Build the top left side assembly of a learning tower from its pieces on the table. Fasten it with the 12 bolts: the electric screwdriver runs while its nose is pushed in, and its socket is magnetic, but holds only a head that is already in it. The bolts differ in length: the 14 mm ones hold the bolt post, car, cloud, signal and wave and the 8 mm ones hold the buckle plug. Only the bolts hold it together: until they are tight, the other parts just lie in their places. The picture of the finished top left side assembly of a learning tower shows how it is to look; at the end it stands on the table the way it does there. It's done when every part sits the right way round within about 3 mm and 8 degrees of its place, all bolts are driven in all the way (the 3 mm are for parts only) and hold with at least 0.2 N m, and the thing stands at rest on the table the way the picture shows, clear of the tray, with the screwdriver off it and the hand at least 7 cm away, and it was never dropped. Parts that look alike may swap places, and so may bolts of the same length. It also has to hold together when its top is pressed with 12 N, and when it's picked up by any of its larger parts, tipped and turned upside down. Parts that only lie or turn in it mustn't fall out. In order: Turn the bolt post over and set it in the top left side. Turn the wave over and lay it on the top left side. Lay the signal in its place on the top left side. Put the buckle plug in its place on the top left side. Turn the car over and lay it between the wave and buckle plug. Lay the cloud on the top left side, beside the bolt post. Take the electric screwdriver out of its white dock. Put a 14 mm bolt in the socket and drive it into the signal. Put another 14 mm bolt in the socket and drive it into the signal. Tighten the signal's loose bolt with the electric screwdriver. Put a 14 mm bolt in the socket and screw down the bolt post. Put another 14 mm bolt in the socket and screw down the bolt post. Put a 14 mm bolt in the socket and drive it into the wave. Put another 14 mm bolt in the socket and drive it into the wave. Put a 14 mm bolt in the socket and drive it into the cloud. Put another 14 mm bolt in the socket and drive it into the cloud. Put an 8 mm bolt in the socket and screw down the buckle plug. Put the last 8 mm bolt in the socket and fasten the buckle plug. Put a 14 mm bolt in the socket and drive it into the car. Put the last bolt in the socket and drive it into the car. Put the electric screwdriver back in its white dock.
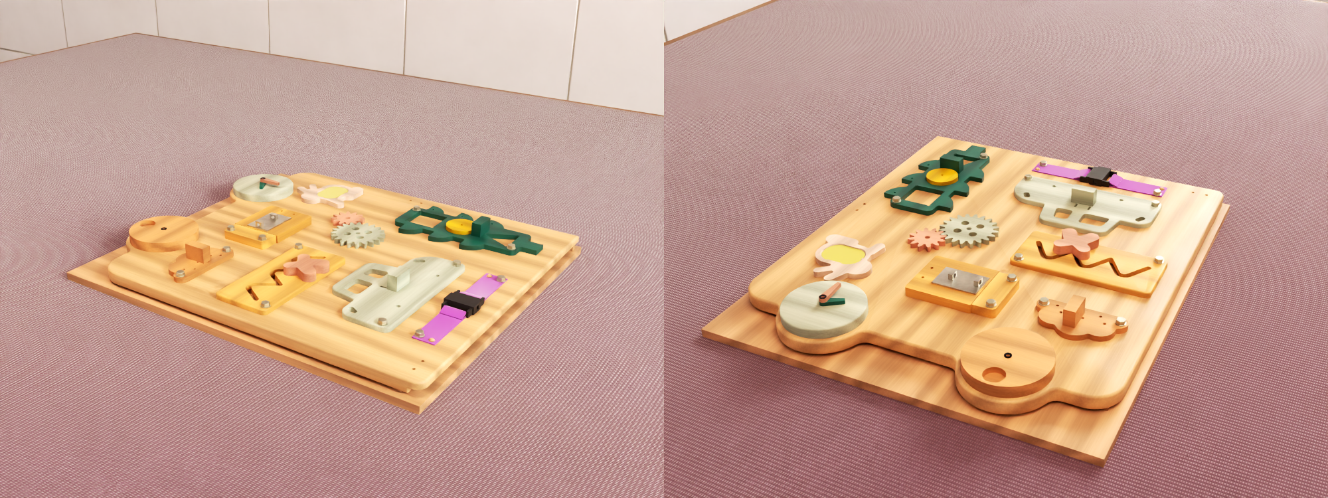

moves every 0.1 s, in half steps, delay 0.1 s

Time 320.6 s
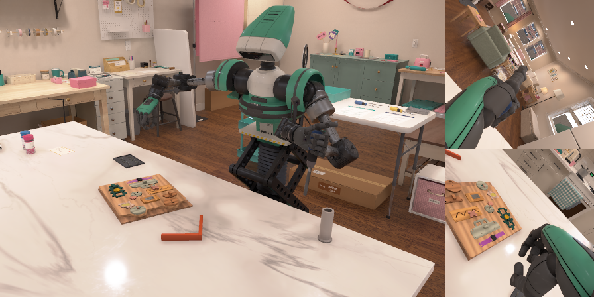C520 R421631664500600500448500414003t517534606i518560608m506543574r490540566l479539560e446595766 L566589518473483405405488529000t565405580i522459578m505460577r489463575l471453576e617634610

R533576557 L427480520489532519500
R532576556 L429484524491532518500
R529574555e523442515 L430488526494534519500r500499495
R526570552 L432490529495534521500
R520552539 L434496533495532521500e493508508
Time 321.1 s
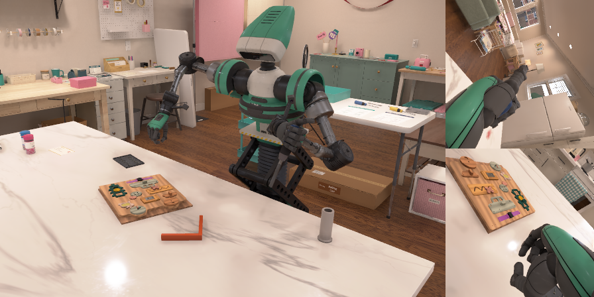C520 R429652678500600500448500414003t517534606i518560608m506543574r490540566l479539560e453571777 L545584524451468419422476557000t566405579i522459578m505460577r489463575l471454576e613636610

R513534527 L436500534496532520500
R509516513 L439504535498532519500
R503506505 L441508538500532518500
L442510540500532518500
L444514541503532519500l500501498
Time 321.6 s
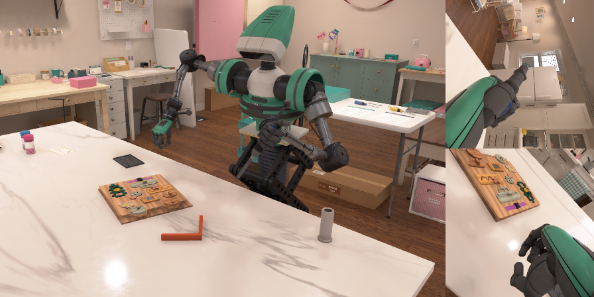C520 R432659683500600499448500414003t517534606i518560608m506543574r490540566l479539560e455568778 L528585534437455437447465578000t566405579i522459578m505460577r489463575l471454576e610639613

L446516545503530519500
L447518546504530518500
L449522545504532518500
L451524545504532518500
L452528548506530517500
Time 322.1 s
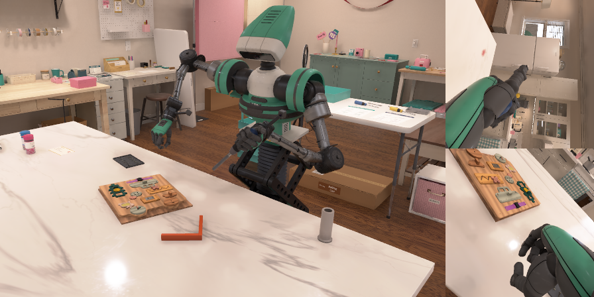C520 R432659683500600500448500414003t517534606i518560608m506543574r490540566l479539560e455568778 L511590548430443457482455588000t566405579i522459578m505460577r489463574l471454575e607645620

L453530550508530516500
L453530554508530516500e500514522
L456532555510530515500
L458534554510532515500
L459538556510532515500
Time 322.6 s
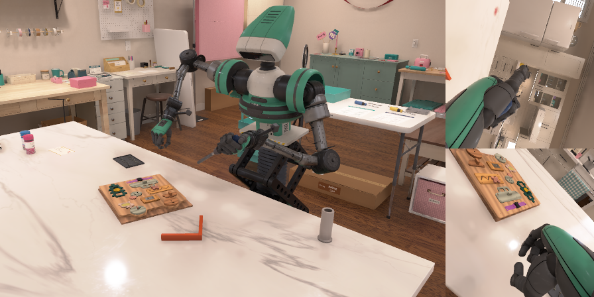C520 R432659683500600500448500414003t517534606i518560608m506543574r490540566l479539560e455568778 L500598561430435470511449585000t566405579i522459578m505460577r489463574l471454575e606649626

L461540557512530514500
L464542558511530513500
L466542557511530513500
L467540554511528513500
L474532542509520509500
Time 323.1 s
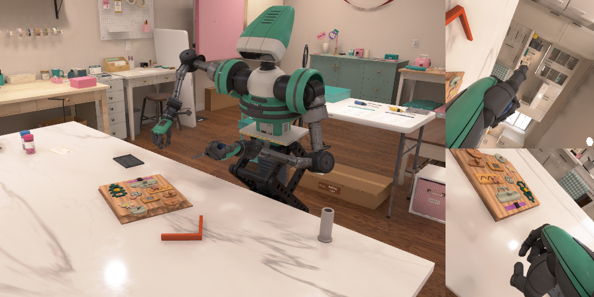C520 R432659683500600500448500414003t517534606i518560608m506543574r490540566l479539560e455568778 L488610578433427484543444571000t566405579i522459578m505460577r489463574l471454575e602654640

L483520529506514504500
L491508513503508501500
L497502504
hold
hold
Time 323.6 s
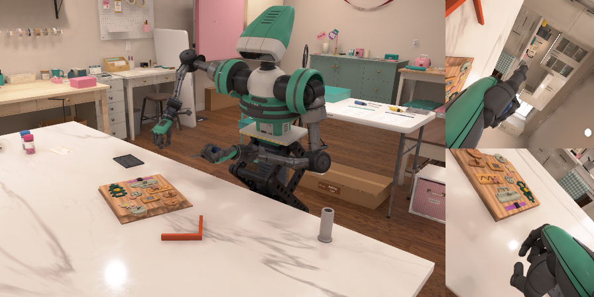C520 R432659683500600500448500414003t517534606i518560608m506543574r490540566l479539560e455568778 L486613582434426486549444567000t566405579i522459578m505460577r489463574l471454575e601655643

hold
B501498500
B504490500
B509477500
B514465500
B518456500
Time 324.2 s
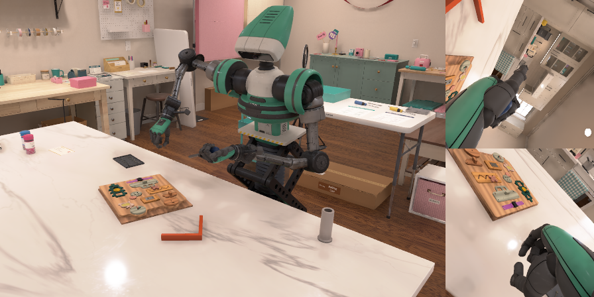C520 R428658685500600500448500414003t517534606i518560608m506543574r490540566l479539560e450568780 L483613583434426486549444567000t566405579i522459578m505460577r489463574l471454575e597655644

B521449500
R500500500 B523444500
B524442500
B523444500
B521449500
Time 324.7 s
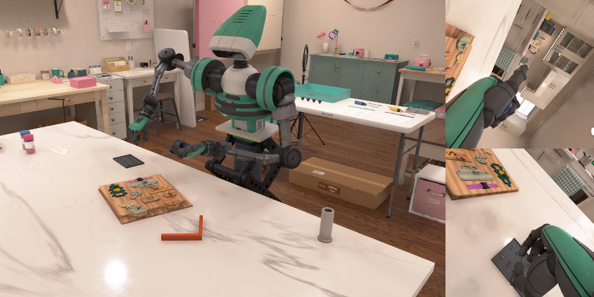C520 R399659695500600500448500414003t517534606i518560608m506543574r490540566l479539560e422568790 L453613594434426487549444567000t566405579i522459578m505460577r489463574l471454575e568655655

B518456500
B514465500
B509477500
B504490500
hold
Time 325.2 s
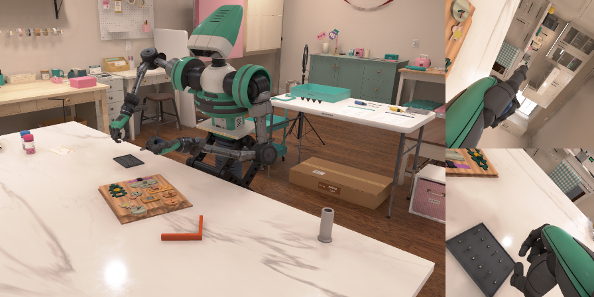C520 R376659703501600499448500414003t517534606i518560608m506543574r490540566l479539560e400568798 L430613602433427487549444567000t566405579i522459578m505460577r489463574l471454575e547655663

hold
hold
hold
hold
hold
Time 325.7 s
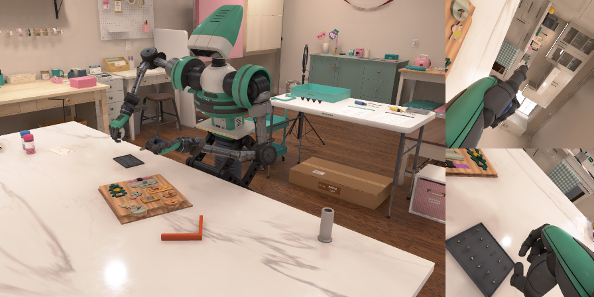C520 R377659703500600500448500414003t517534606i518560608m506543574r490540566l479539560e400568798 L431613602434426487549444567000t566405579i522459578m505460577r489463574l471454575e546655663

hold
hold
hold
hold
hold
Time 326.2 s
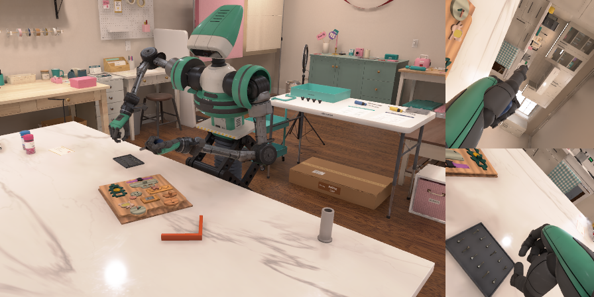C520 R377659703500600500448500414003t517534606i518560608m506543574r490540566l479539560e400568798 L431613602434426487549444567000t566405579i522459578m505460577r489463574l471454575e546655663

hold
hold
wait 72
Le505498491
Le513494476
Le520486459
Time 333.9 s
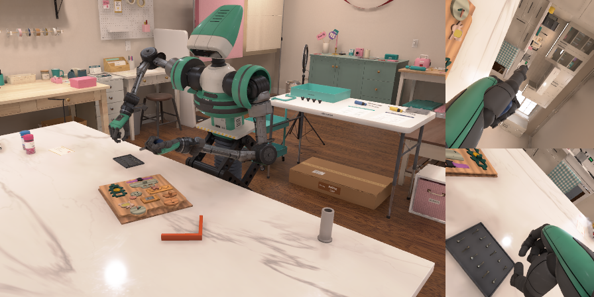C520 R377659703500600500448500414003t517534606i518560608m506543574r490540566l479539560e400568798 L431613602434427486549444567000t566405579i522459578m505460577r489463574l471454575e547655662

Le524480446
Le527472433
Le528464421
L500498500e524454414
Le520448414
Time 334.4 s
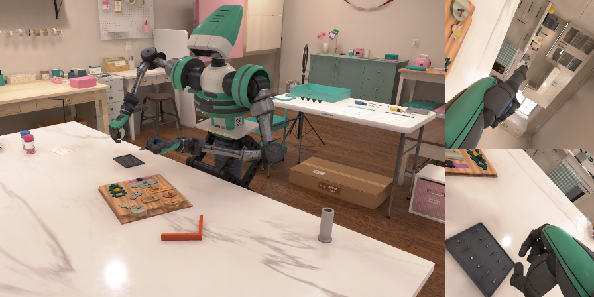C520 R377659703500600500448500414003t517534606i518560608m506543574r490540566l479539560e400568798 L431613602434426486549444567000t566405579i522459578m505460577r489463574l471454575e553649648

Le513444418
Lr500499495e507440425
Le502448441
hold
Li500500494
